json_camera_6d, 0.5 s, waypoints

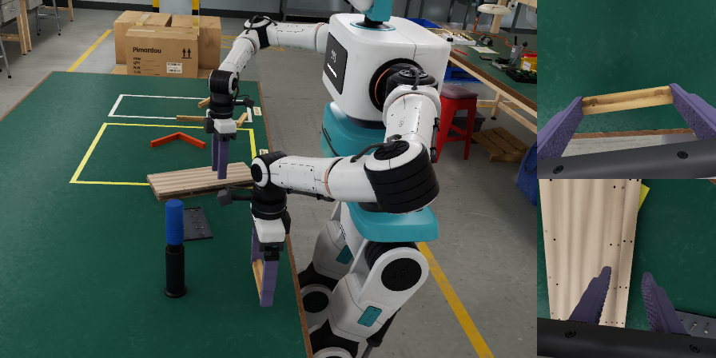R -141 -24 1457, -8 89 44, 38 44 -82, 44. L -15 209 1064, -8 88 47, -17 -48 86, 119. Base. Camera 724, 7 -89 -46
{"right": {"position": [-0.141, -0.024, 1.457], "rotation": [0.922, -0.107, 0.373, 0.381, 0.435, -0.816], "gripper": 0.044}, "left": {"position": [-0.015, 0.209, 1.064], "rotation": [-0.982, 0.011, -0.189, -0.171, -0.479, 0.861], "gripper": 0.119}, "base": [0.000, 0.000, 0.000]}

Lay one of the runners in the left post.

{"right": {"position": [-0.145, -0.028, 1.426], "rotation": [0.981, 0.115, -0.154, -0.183, 0.315, -0.931], "gripper": 0.048}, "left": {"position": [-0.063, 0.148, 1.128], "rotation": [-0.928, -0.319, 0.194, 0.355, -0.594, 0.722], "gripper": 0.109}, "base": [0.000, 0.000, 0.000]}
